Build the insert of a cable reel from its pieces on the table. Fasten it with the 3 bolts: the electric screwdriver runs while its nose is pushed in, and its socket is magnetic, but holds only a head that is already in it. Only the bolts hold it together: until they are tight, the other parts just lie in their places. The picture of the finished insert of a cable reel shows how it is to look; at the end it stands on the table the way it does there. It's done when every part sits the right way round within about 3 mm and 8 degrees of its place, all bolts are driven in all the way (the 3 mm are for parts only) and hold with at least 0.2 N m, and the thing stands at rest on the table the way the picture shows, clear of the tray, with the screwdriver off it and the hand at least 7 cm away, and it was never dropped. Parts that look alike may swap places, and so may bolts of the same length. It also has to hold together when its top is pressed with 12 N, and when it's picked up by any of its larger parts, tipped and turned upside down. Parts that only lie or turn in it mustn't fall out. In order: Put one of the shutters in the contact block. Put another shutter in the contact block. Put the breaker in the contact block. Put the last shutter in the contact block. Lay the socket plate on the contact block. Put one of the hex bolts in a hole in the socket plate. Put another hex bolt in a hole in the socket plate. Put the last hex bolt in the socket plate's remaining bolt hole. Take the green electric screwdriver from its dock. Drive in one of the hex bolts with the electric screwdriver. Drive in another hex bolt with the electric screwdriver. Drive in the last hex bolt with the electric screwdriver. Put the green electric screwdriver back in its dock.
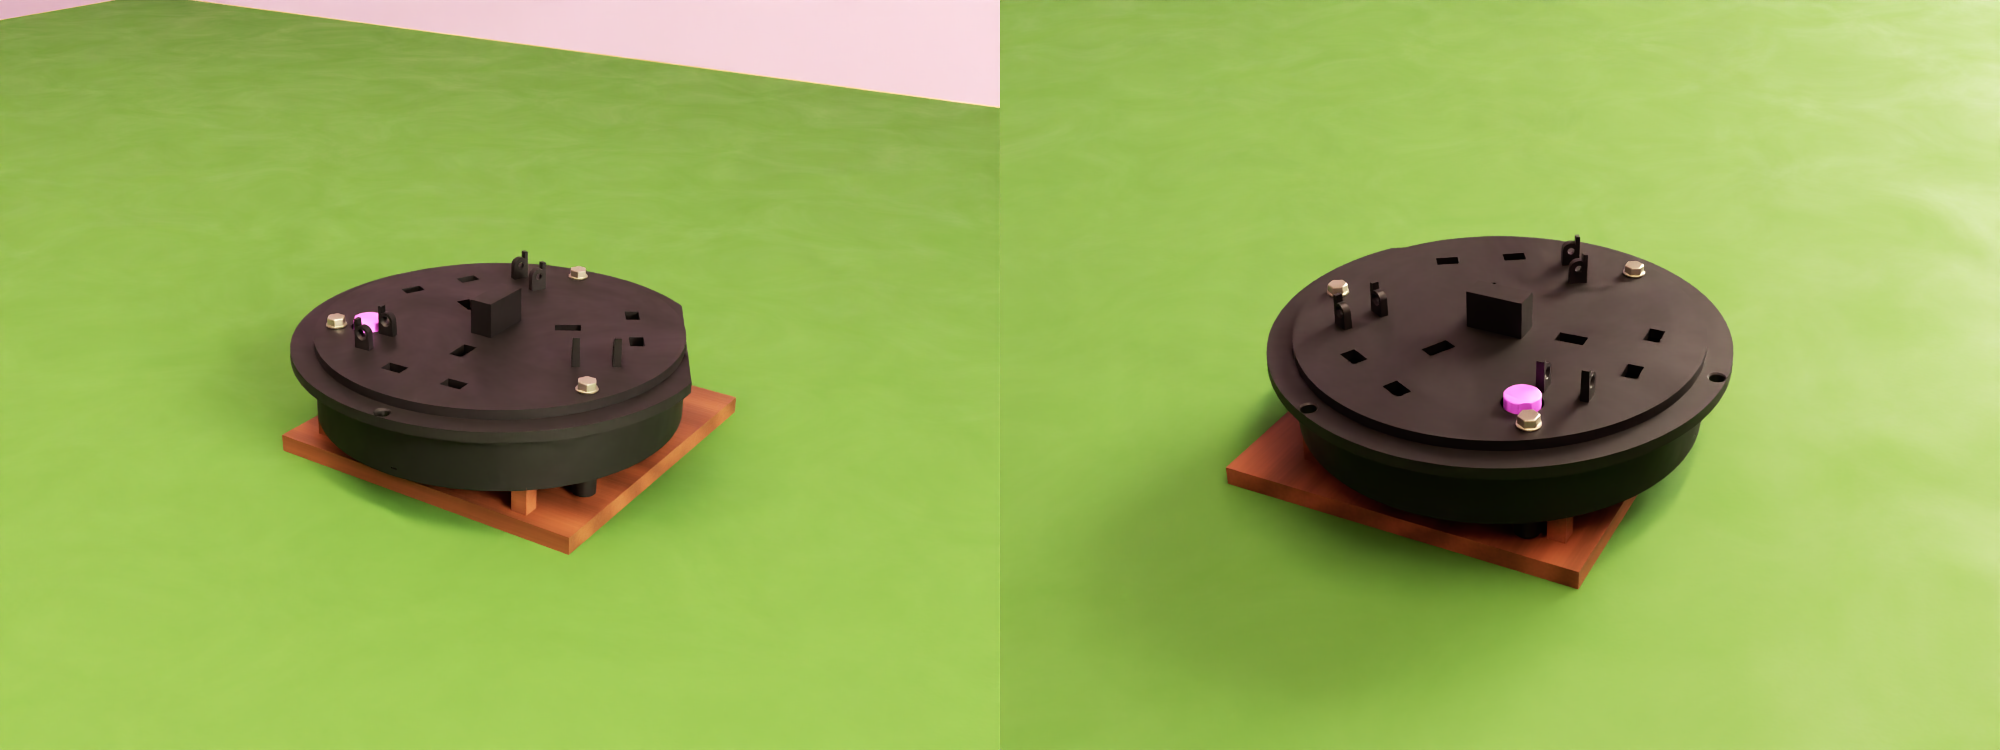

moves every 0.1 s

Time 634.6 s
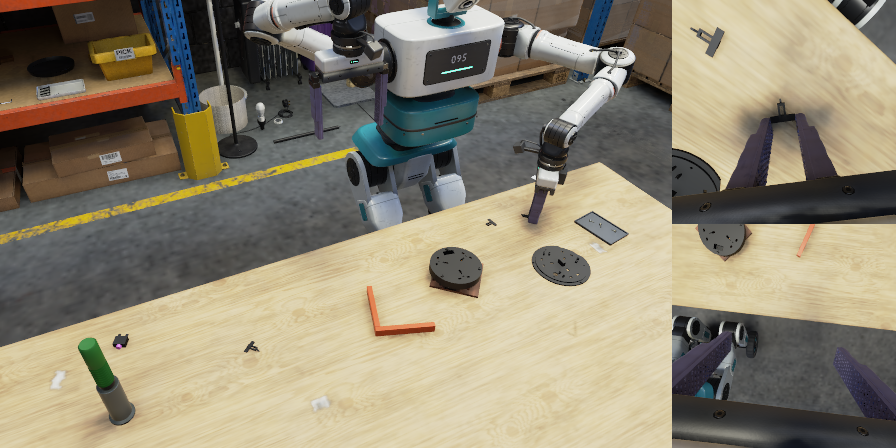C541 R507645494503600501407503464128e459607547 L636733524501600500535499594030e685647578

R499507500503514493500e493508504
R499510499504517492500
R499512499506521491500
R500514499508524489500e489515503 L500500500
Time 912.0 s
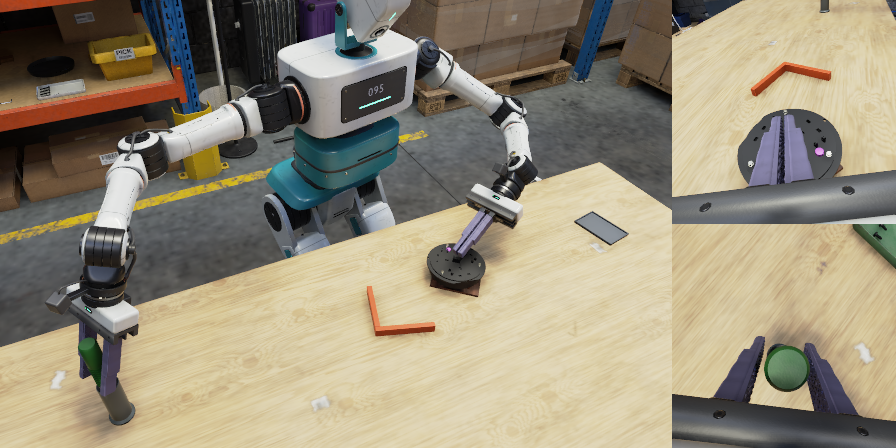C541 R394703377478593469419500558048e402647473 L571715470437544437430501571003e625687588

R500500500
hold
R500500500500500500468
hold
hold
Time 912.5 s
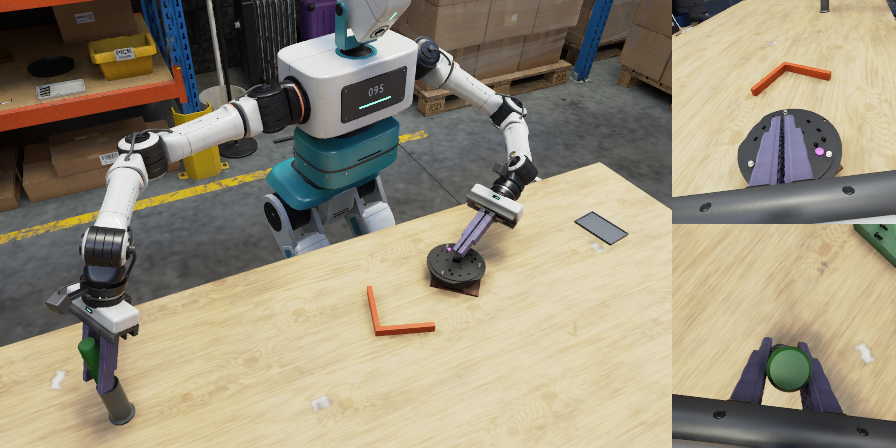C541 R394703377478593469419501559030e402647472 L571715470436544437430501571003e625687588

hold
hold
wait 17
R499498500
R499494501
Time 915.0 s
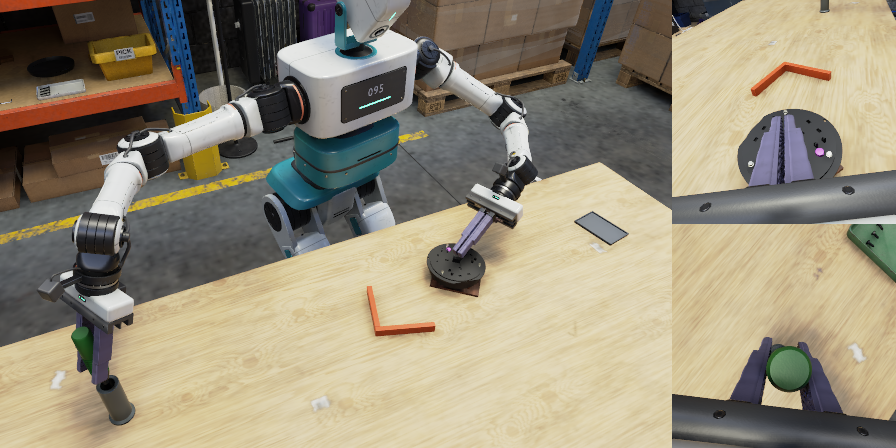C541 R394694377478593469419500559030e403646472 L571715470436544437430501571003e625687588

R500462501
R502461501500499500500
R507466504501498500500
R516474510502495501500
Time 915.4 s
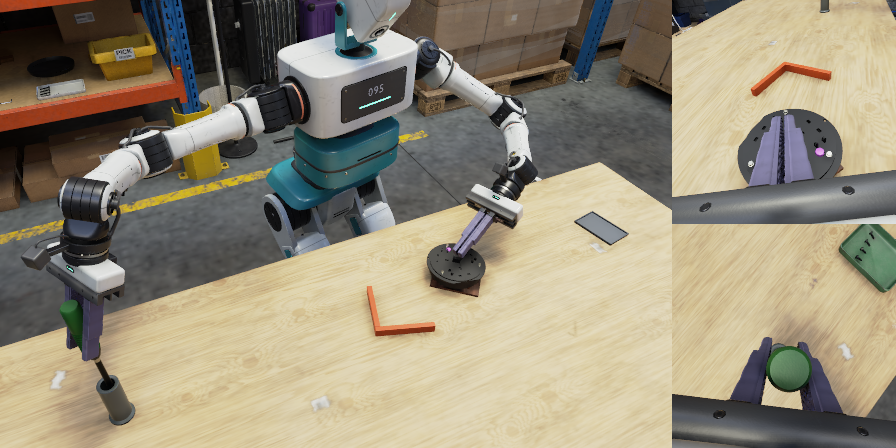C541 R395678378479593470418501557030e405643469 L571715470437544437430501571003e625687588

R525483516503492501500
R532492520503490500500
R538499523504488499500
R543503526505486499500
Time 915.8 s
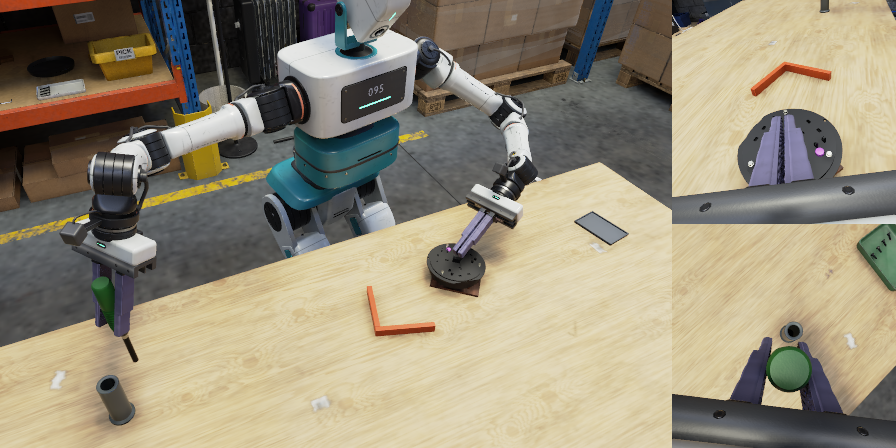C541 R409674386483594471410497544030e403644471 L571715470436544437430501571003e625687588

R545504527505485500500
R547503528505484500500
R547502528505484499500
R546502527504485498500
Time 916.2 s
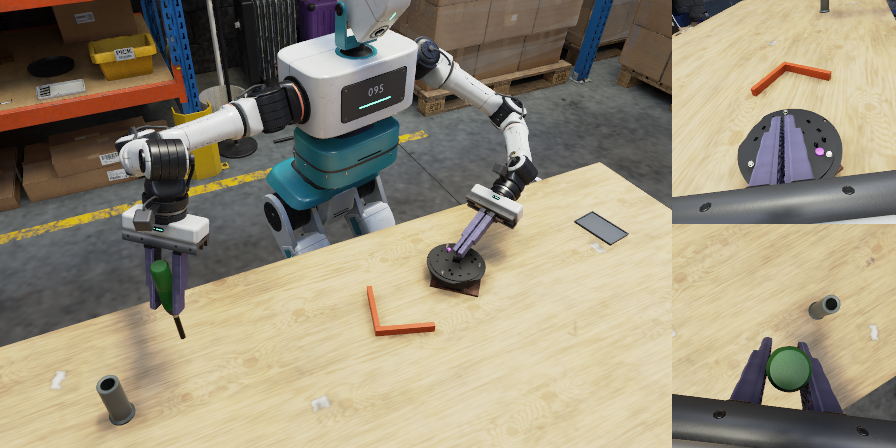C541 R429675398489596473403495522030e402645473 L571715470436544437430501571003e625687588

R545502526504486498500
R545503527504485499500
R547504528504484499500
R546504529503484498500
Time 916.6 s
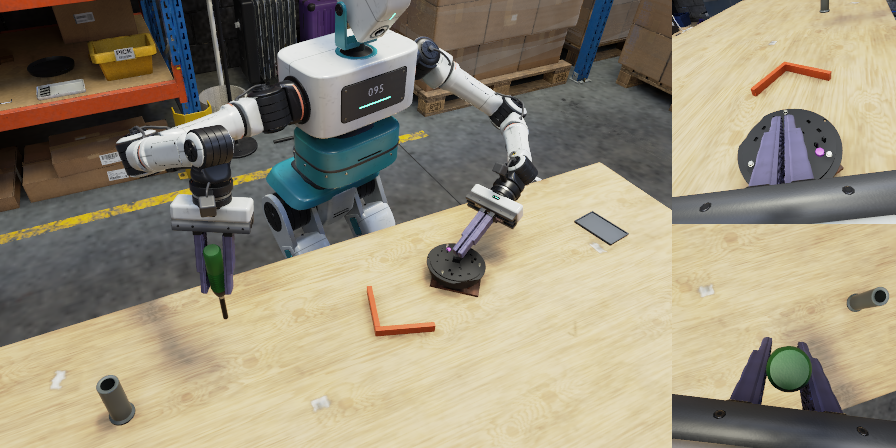C541 R448677409495597476400495500030e403645472 L571715470436544437430501571003e625687588

R545503529503484498500
R546503529503484498500e507492493
R546504529503485498500
R544503529502485498500
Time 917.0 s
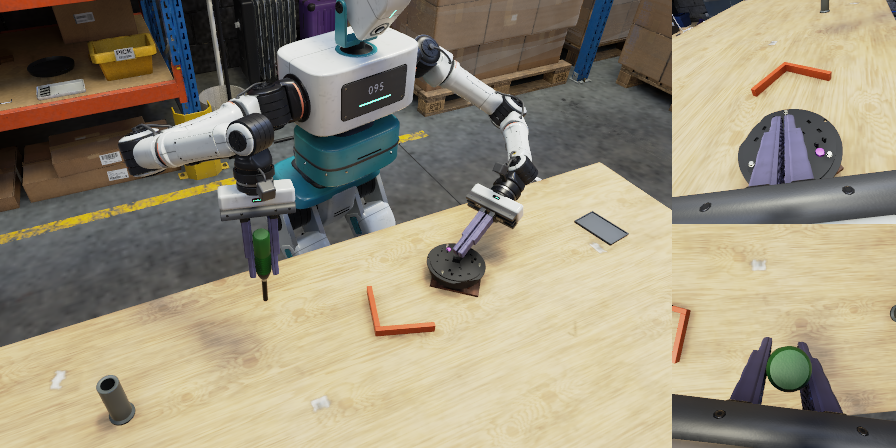C541 R468678421503598479403498476030e406642469 L571715470437544436430501571003e625686588

R543503529502485498500e513492490
R546501530502484498500
R547500530502484498500
R547503530501484498500e521487486
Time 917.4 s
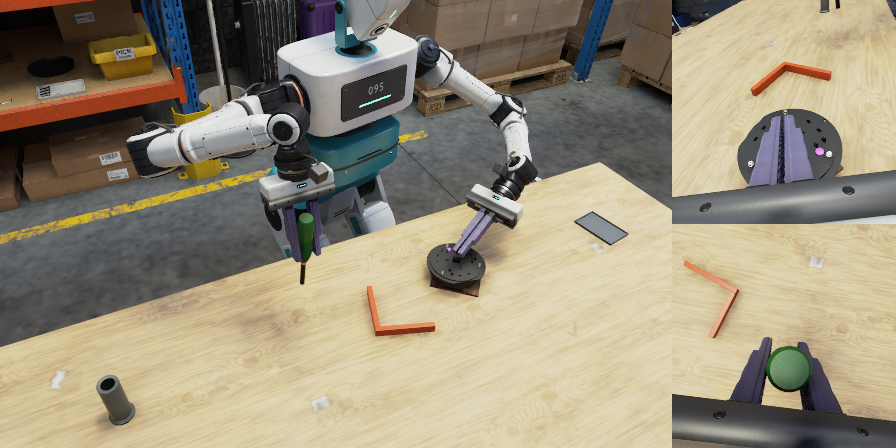C541 R488679434509598482411500454030e413638463 L571715470436544437430501571003e625686588

R547504528501485497500
R547502527501485497500
R546502527500484497500
R543501526500485497500
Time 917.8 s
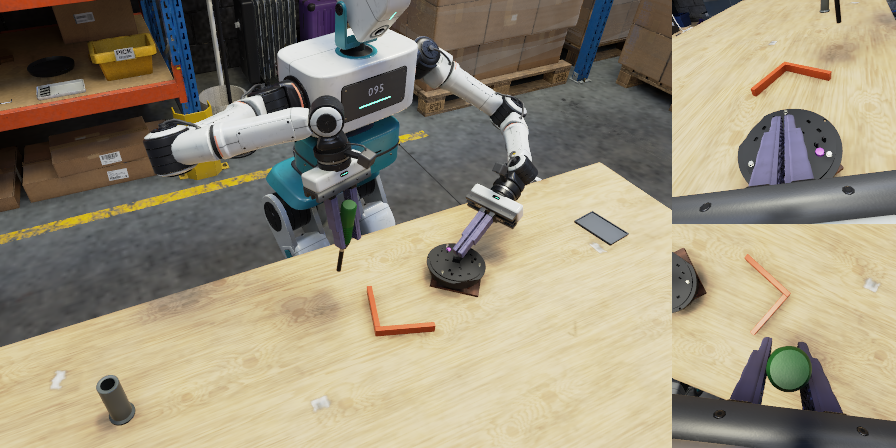C541 R508681445516598485424503435030e424633456 L571715470437544437430501571003e625686588

R542500525500485497500e529488489
R543500526499485497500
R544500527499485497500
R545501529499485497500
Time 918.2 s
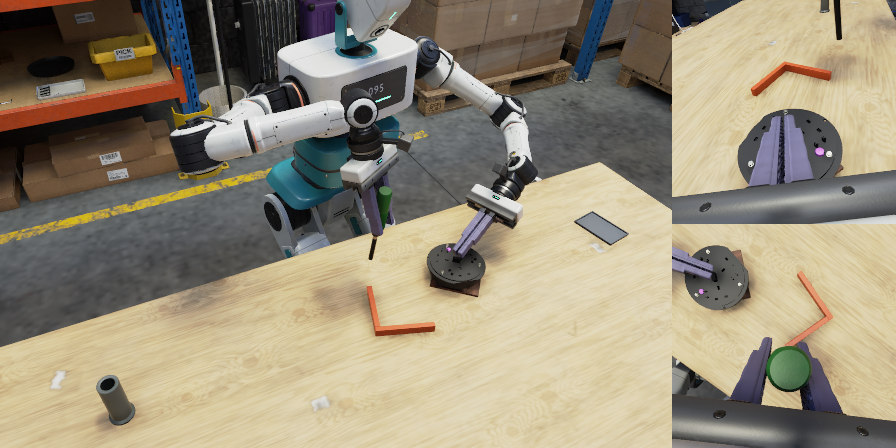C541 R527681457522597489441504419030e439629451 L571715470437544436430501571003e625686588

R545501529499485496500e539492494
R543501528498485496500
R542500526498485496500
R543500526498485496500
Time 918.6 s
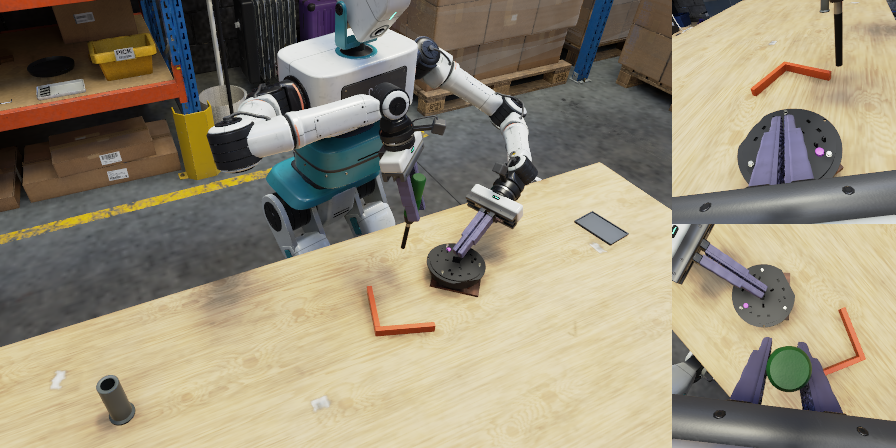C541 R546682469529595492461504408030e457626448 L571715470437544437430501571003e625686588

R543500527498485496500e540495503
R543501527497486496500
R540503524497487496500
R532507519498489497500
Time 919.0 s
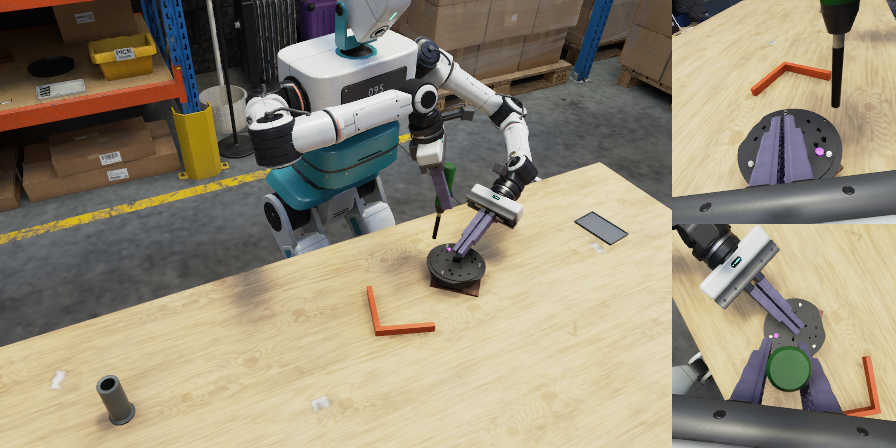C541 R565683480535594495482502402030e474625450 L571715470437544437430501571003e625687588

R523509513499492497500
R513511507499496498500
R506511503
R501509500
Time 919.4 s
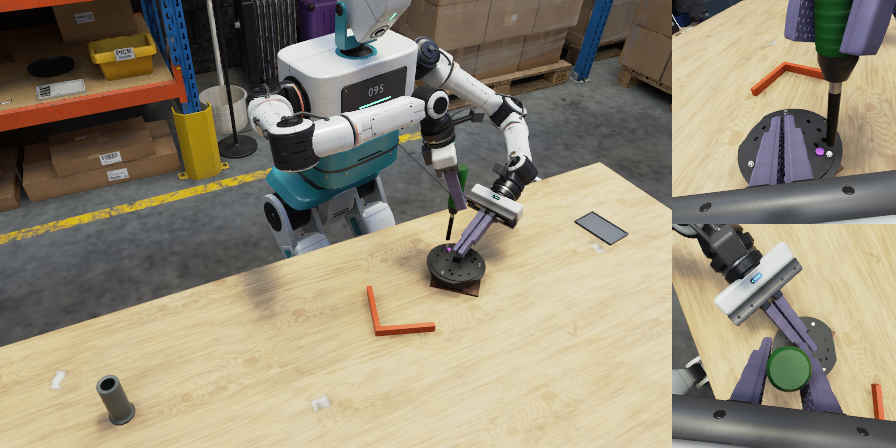C541 R572688484538593496490500401030e481627451 L571715470437544437430501571003e625687588

R500505499
hold
hold
R499499500
hold
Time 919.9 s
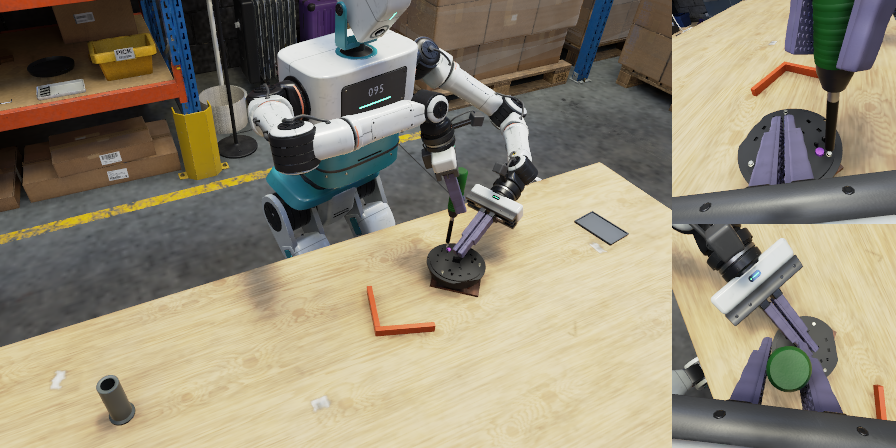C541 R572690484538593497490500401030e481628450 L571715470437544437430501571003e625687588

hold
hold
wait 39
L500502501
L499505502
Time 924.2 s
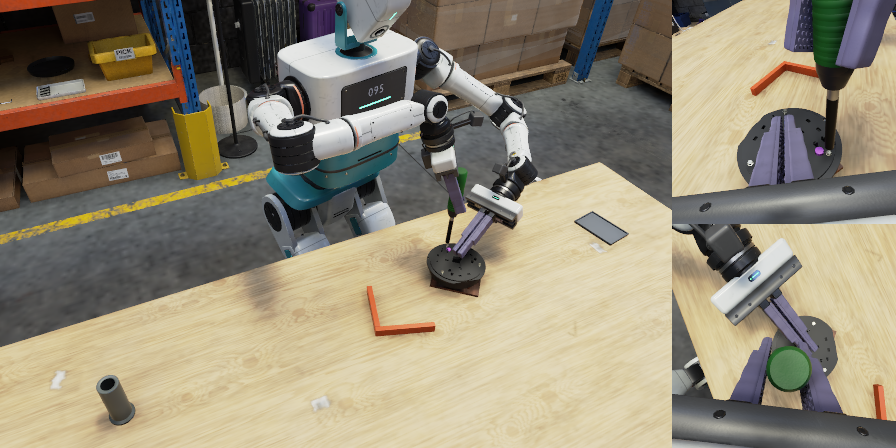C541 R572690484538593496490500401030e481628450 L571716470436544437430501571003e625687588

L499507501
L500507500
L500506500
L500508501501500500500
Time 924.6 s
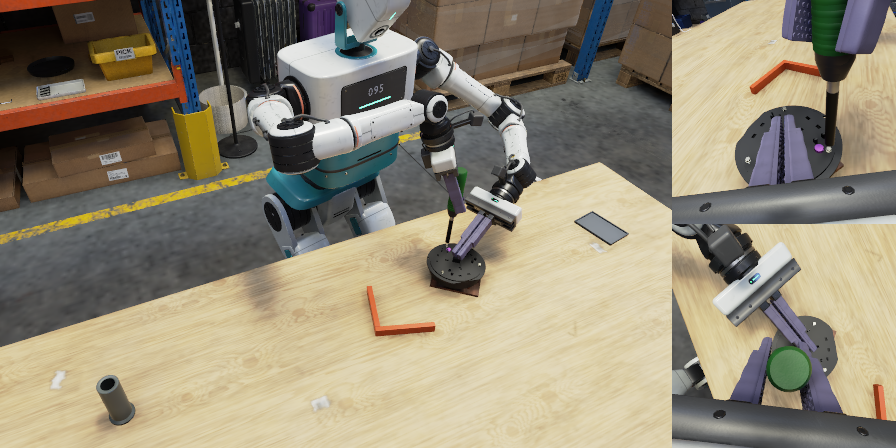C541 R572689484538593496490500401030e481628450 L571717470436543436430502571003e624688588

L500509501
hold
L500510502
hold
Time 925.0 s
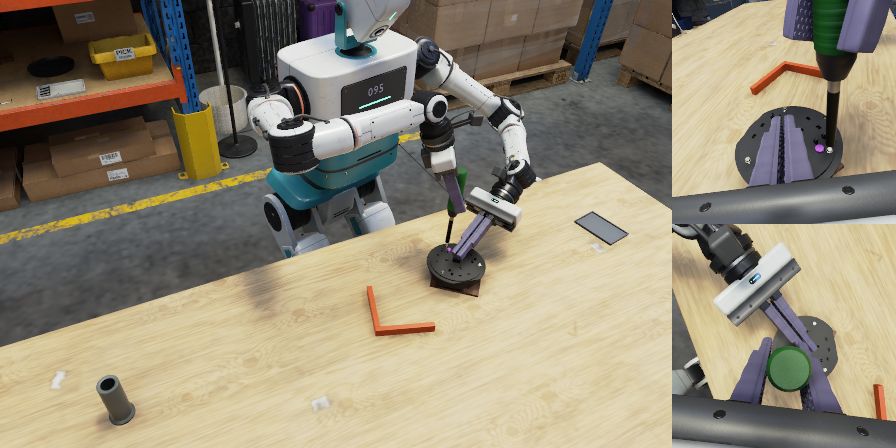C541 R572689484538593496490500401030e481628450 L571717470436542436429501571003e624688588

hold
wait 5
Le496507500
hold
hold
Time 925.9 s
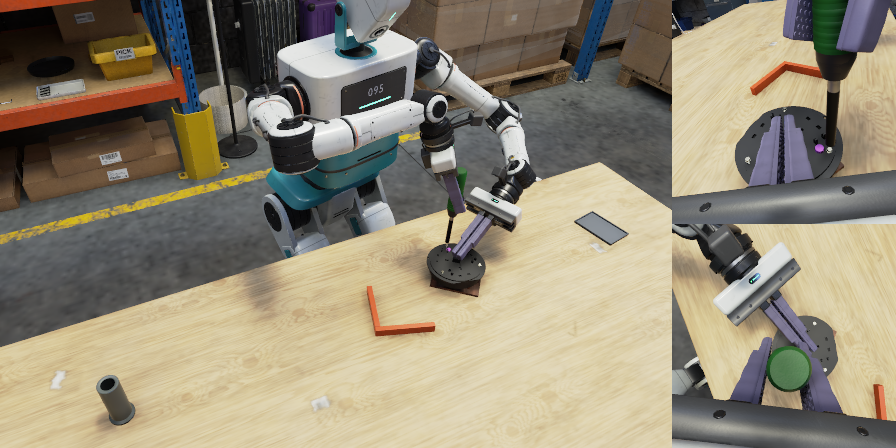C541 R572690484538593496490500401030e481628450 L571717470436542436429501571003e623690588

hold
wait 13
R501501500
R501504500
R501506500
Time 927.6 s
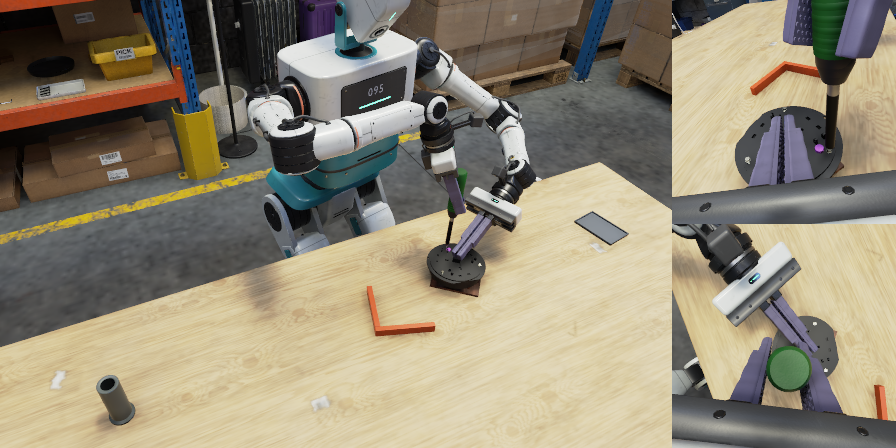C541 R572691484538593496490500401030e481629450 L571717470436542436429501571003e623690588

R501507499
R500507499
R500507500
R500508500
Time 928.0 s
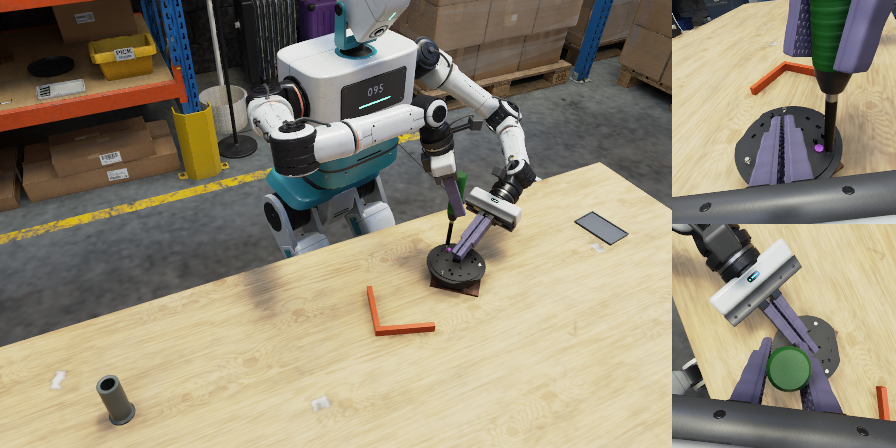C541 R572692484538593496490500401030e481630450 L571717470436542436429502571003e623690588

R500507499
hold
R500507500
R500507500
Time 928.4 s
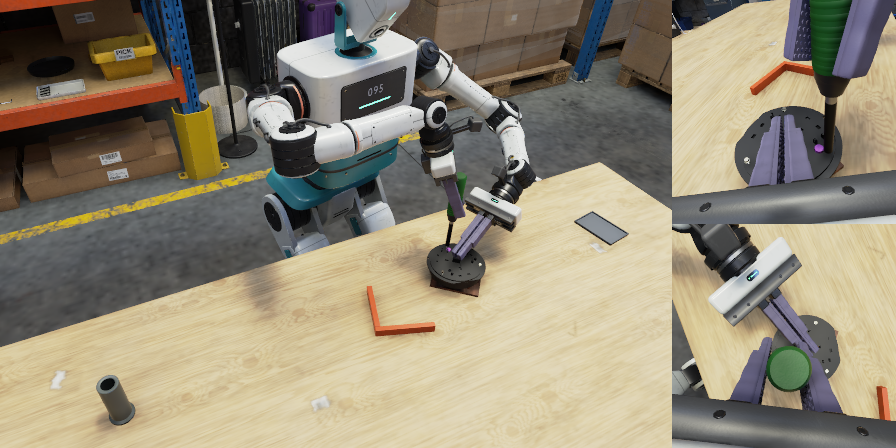C541 R572693484538592496490500401030e481630450 L571717470436542436430501571003e623690588

hold
R501506500
R501507500
R501507500
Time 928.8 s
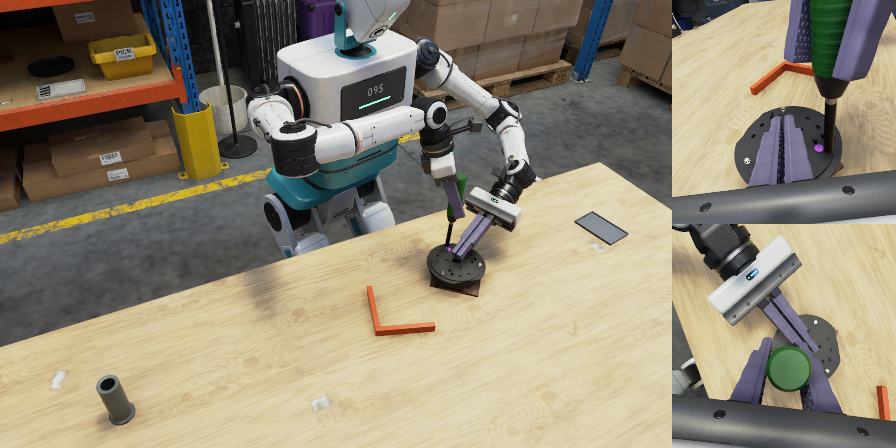C541 R572693484537593496490500401030e482630450 L571717470436542436430502571003e623690588

R500507500
hold
R501508500
hold
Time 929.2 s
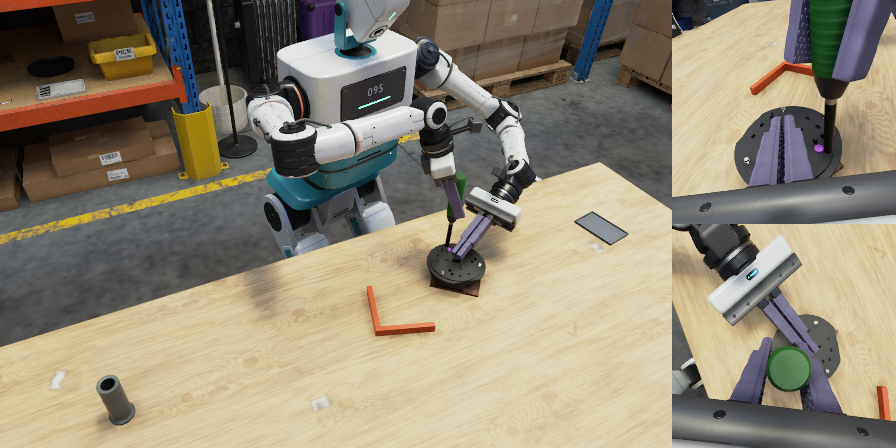C541 R572694484537593496490500401030e482630450 L571717470436542436429502571003e623690588

hold
hold
hold
hold
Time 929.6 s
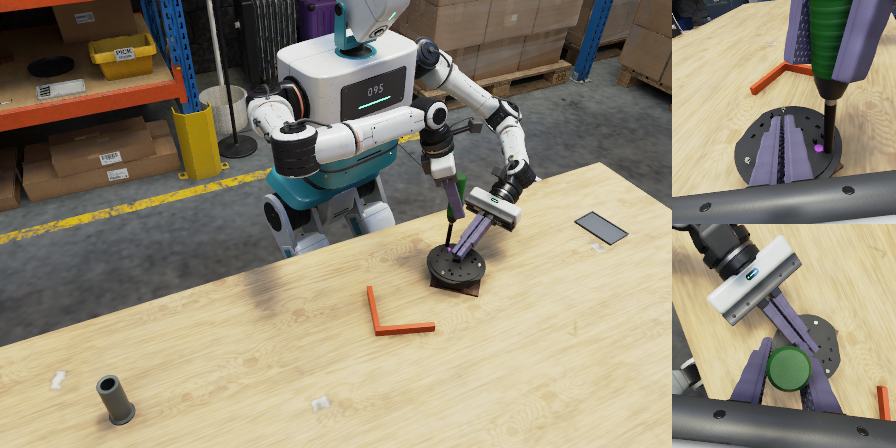C541 R572694484537593496490500401030e482630450 L571717470436542436430502571003e623690588

hold
R500508500
hold
hold
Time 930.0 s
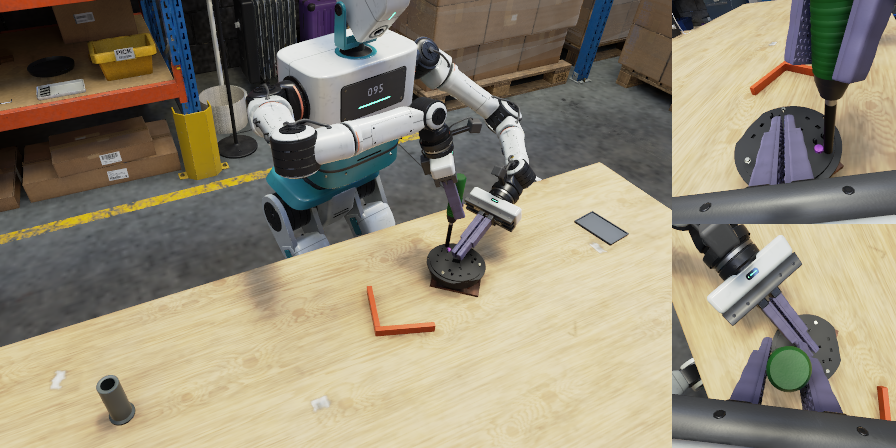C541 R572694484538593496490500401030e481631450 L571717470436542436430502571003e623690588

hold
hold
hold
hold
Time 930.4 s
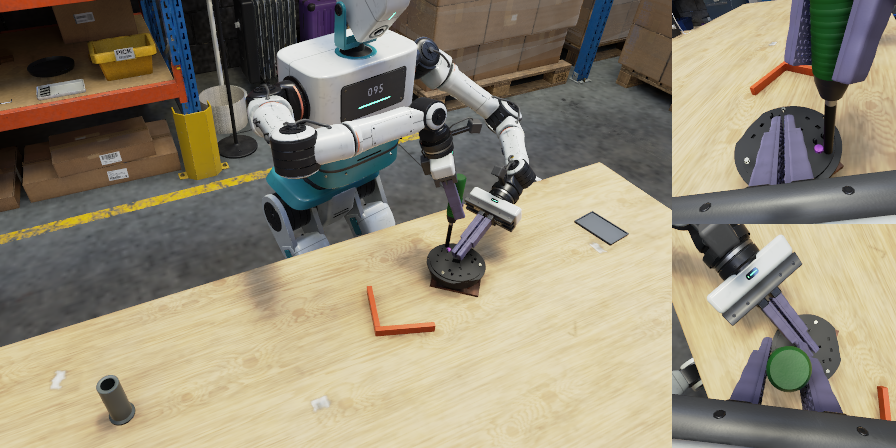C541 R572694484538593496490500401030e481631450 L571717470436542436430502571003e623690588

R501508500
hold
hold
hold
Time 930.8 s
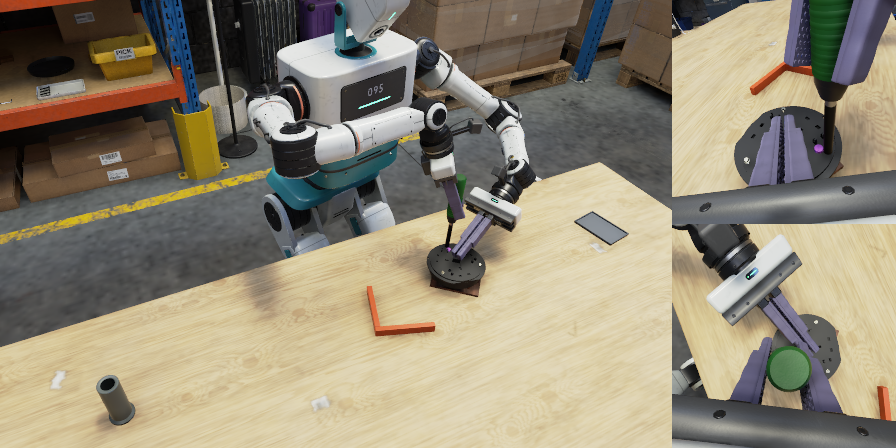C541 R572694484537593496490500401030e482631450 L571717470436542436430502571003e623690588

hold
hold
hold
R500508500
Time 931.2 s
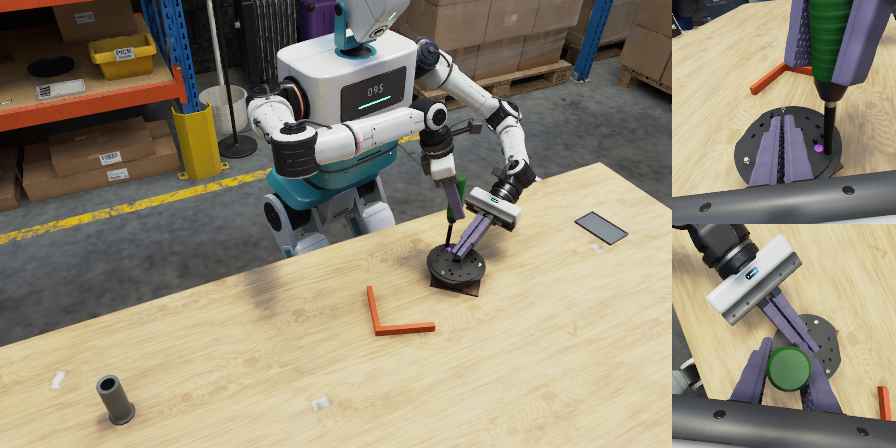C541 R572694484537593496490500401030e482631450 L571717470436542436430501571003e623690588

hold
hold
hold
hold
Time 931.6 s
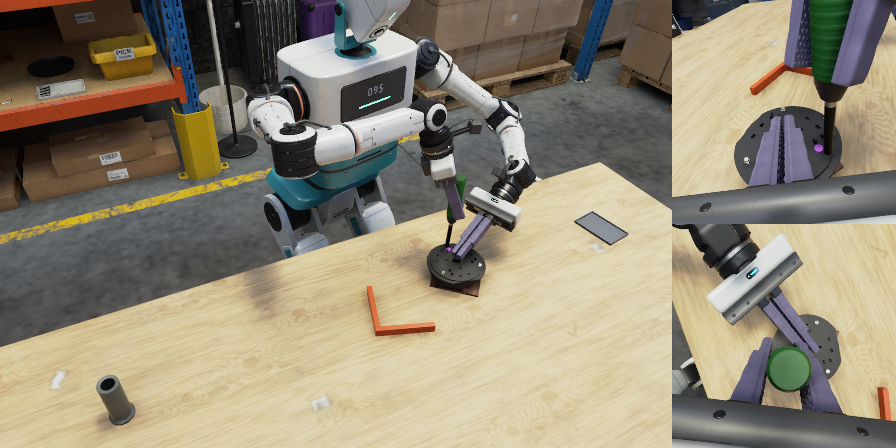C541 R572694484537593496490500400030e481631450 L571717470436542436430502571003e623690588

R500508500
hold
hold
hold
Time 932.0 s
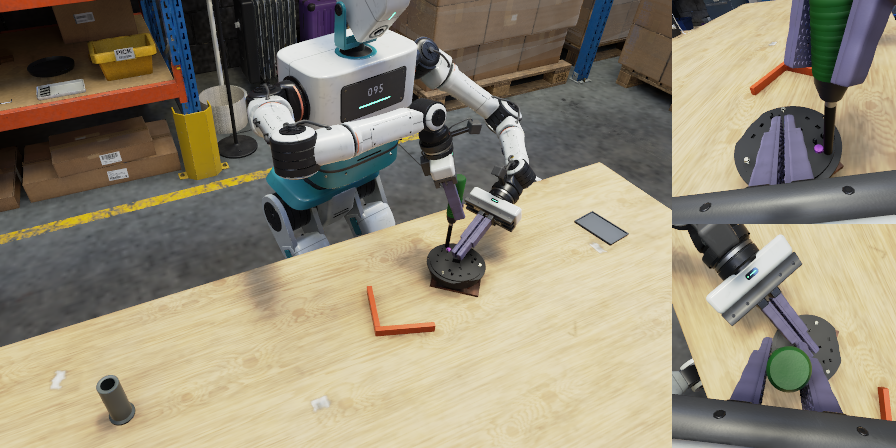C541 R572694484538592496490500401030e481631450 L571717470436542436430502571003e623690588

hold
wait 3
Re506552494
hold
L501511501
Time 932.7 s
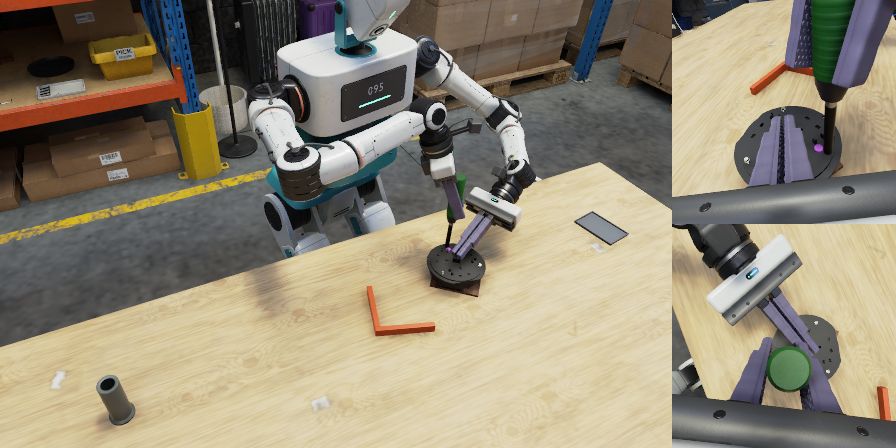C541 R572694484538592495490499401030e483643449 L571717470436542436430501571003e623690588

hold
R500506500
R500503500
R499498500
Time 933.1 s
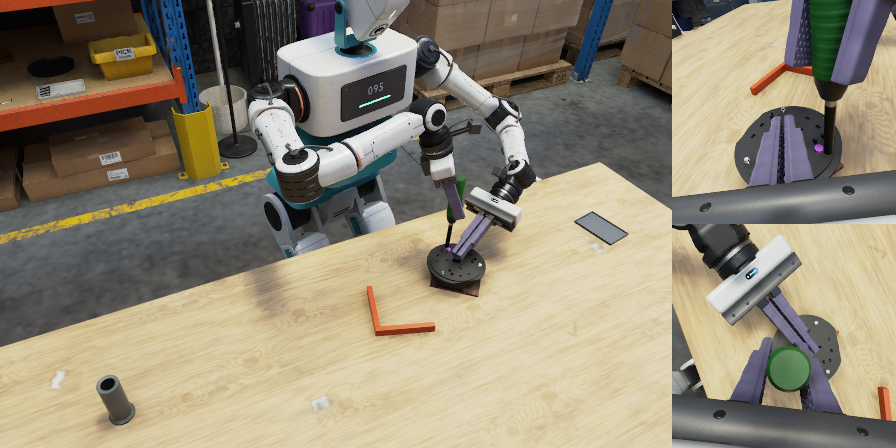C541 R572694484538592496490500401030e483643448 L571717470436542436430501571003e623690588

R497494499
R492491495
R485486489
R483489482 L500510502
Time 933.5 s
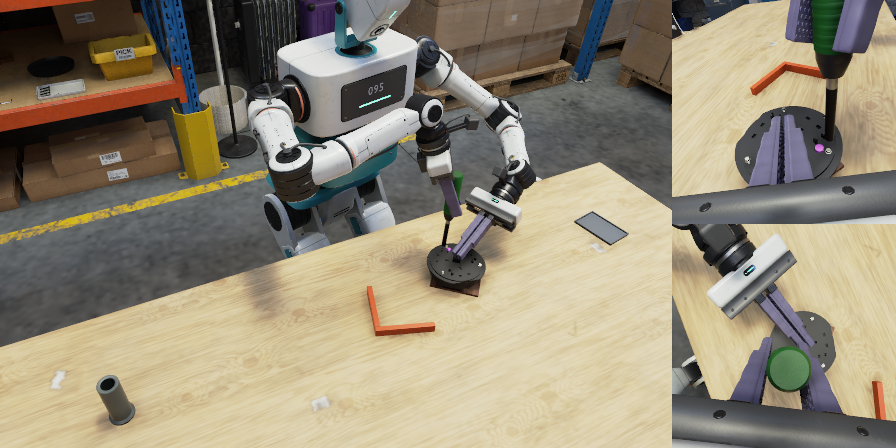C541 R569690482538593496490500401030e479641448 L571717470436542436430501571003e623690588

R484495476
R489498470 L500511501
R495500466
R501502469500500500500
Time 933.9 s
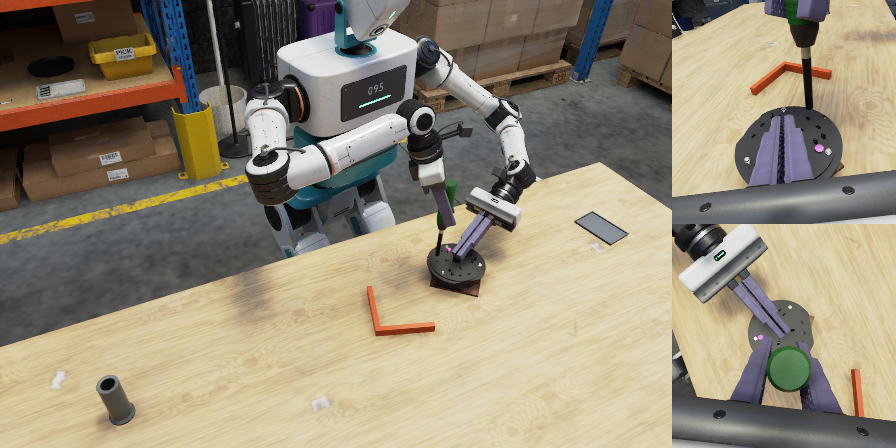C541 R564689470538593497490501401030e470642446 L571717470436542436430501571003e623690588

R505503475 L500510502
R506501483
R506501489
R504500494
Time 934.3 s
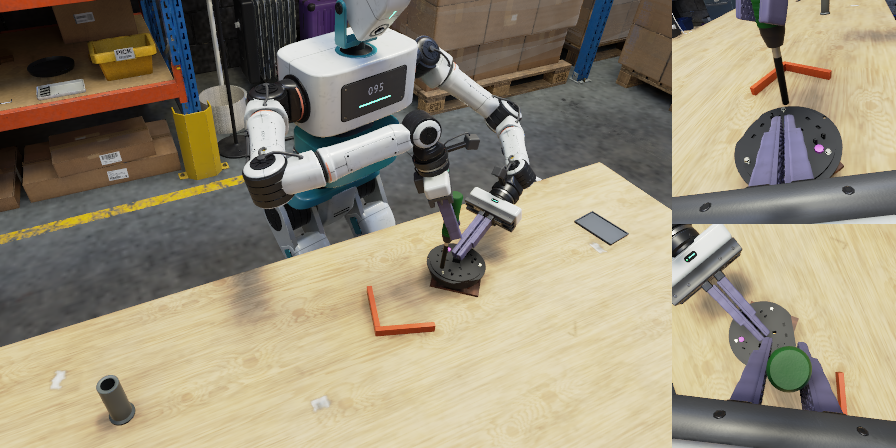C541 R566690462538593497490501401030e469643446 L571717470436542436429501571003e623690588

hold
R500500500500500499500
hold
hold
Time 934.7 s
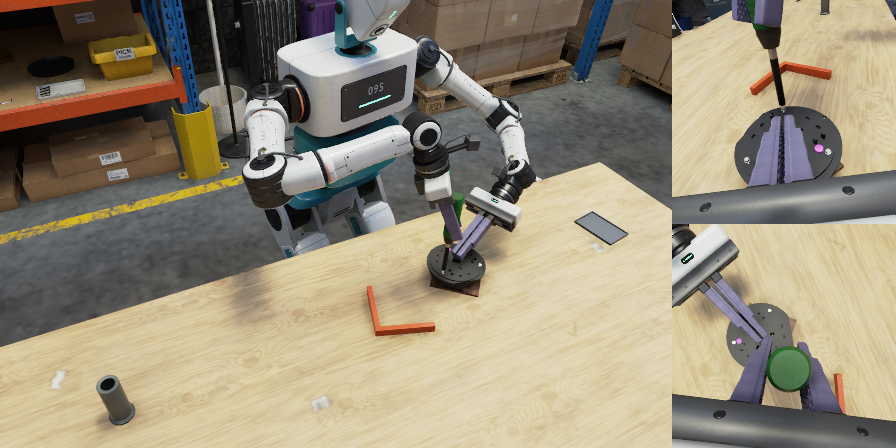C541 R566690461539592497490500401030e469644446 L571717470436542436429501571003e623690588

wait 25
R500501499
R500504499
R500506499
R500506499
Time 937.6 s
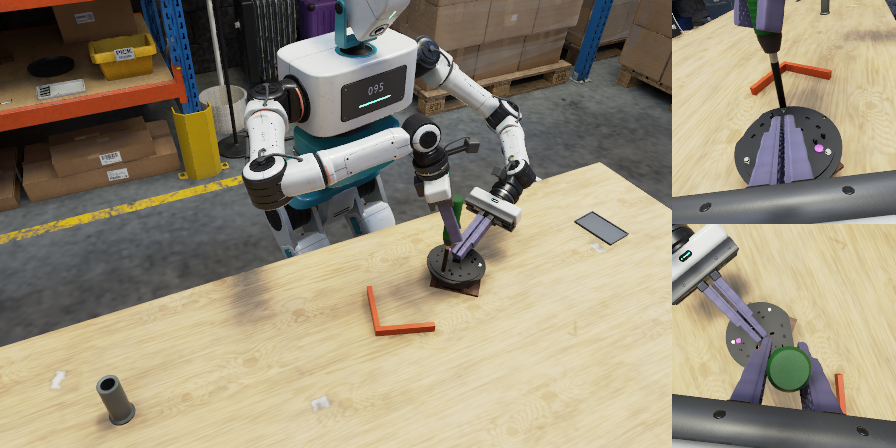C541 R566691461539592497490501401030e468645446 L571717470436542436430501571003e623690588

R500506499
R500507500
R500508500
R501507499
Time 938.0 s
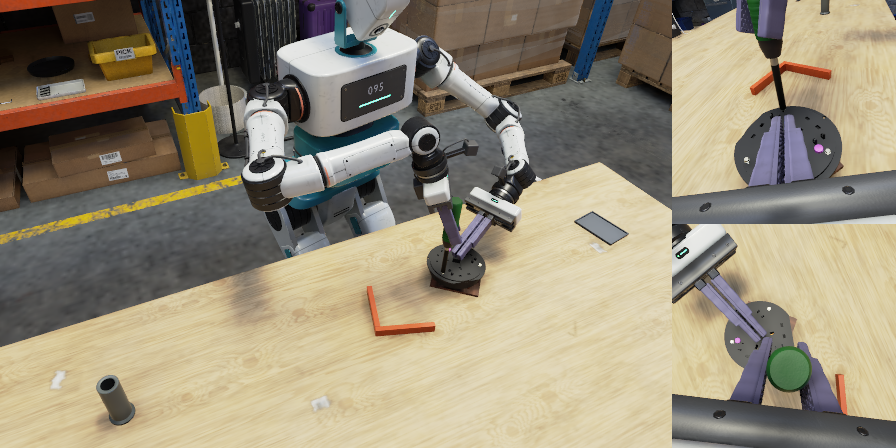C541 R566693461539592496490500401030e468645446 L571717470436542436429501571003e623690588

R501507499
R500507499
R500507500
R500507499
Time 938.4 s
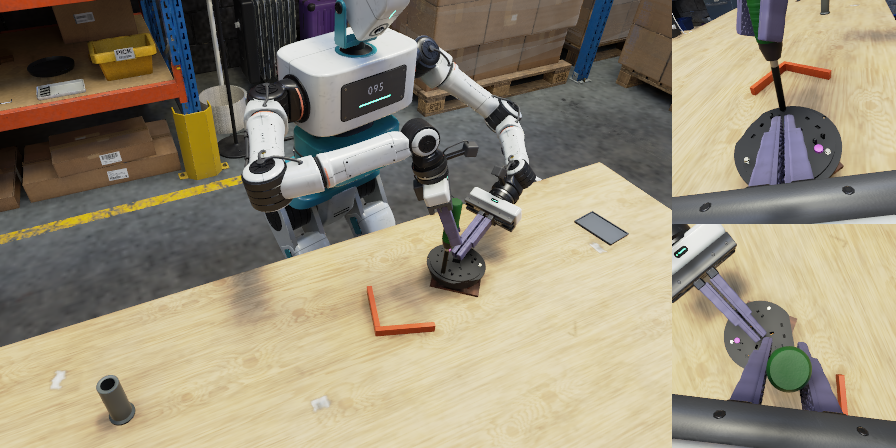C541 R566693461539592496490500401030e468646446 L571717470436542436429501571003e623690588

R501507499
R501508499
hold
R500508499
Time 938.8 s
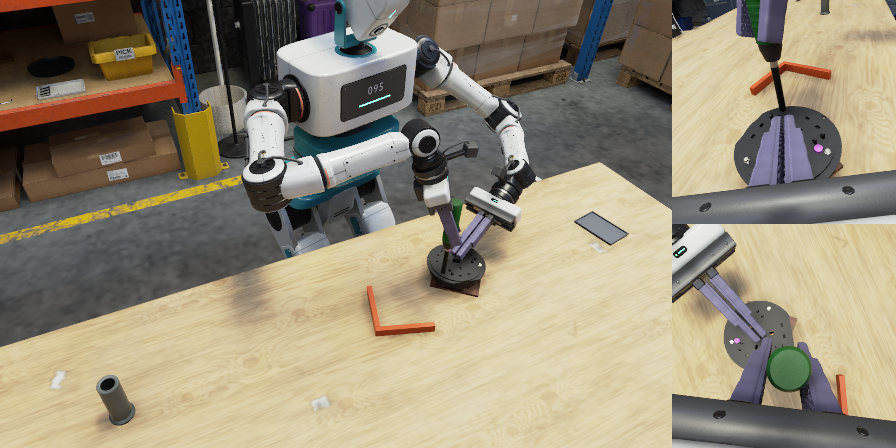C541 R566694461539592496490500401030e468646446 L571717470436542436429501571003e623690588

hold
R500509500
hold
hold
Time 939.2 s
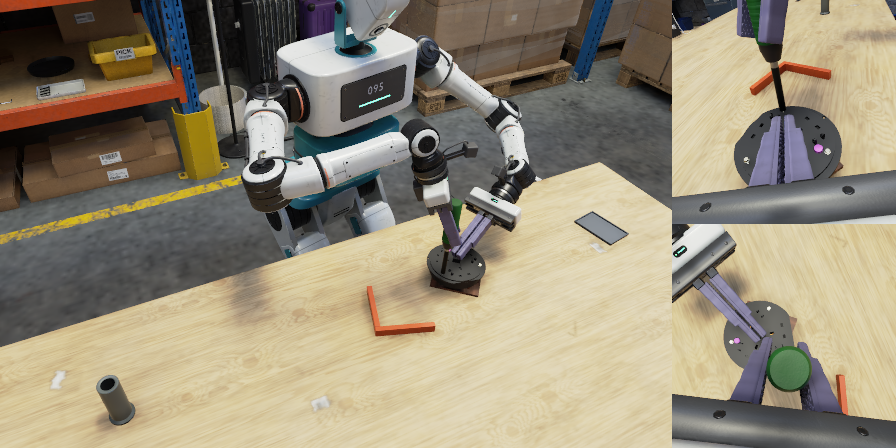C541 R566694461539592496490500401030e468646446 L571717470436542436430501571003e623690588

hold
hold
R500509499
hold
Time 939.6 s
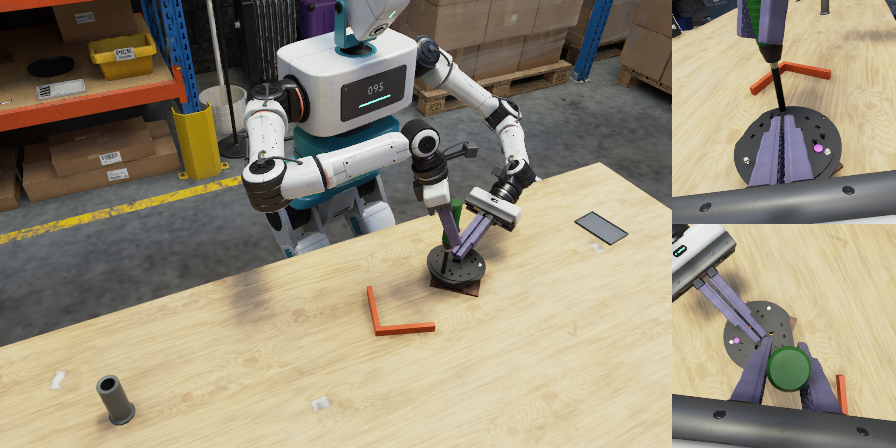C541 R566694461539592496490500401030e468646446 L571717470436542436430501571003e623690588

hold
hold
hold
hold
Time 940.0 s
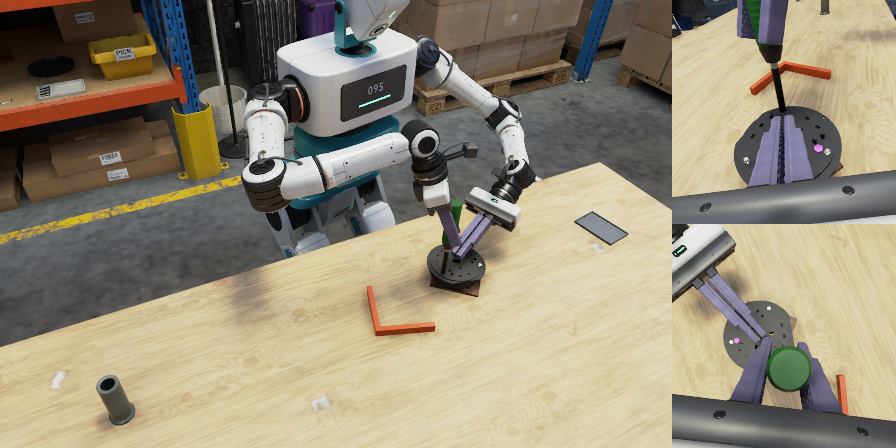C541 R566694461539592496490500401030e468646446 L571717470436542436430501571003e623690588

R500509499
hold
hold
hold
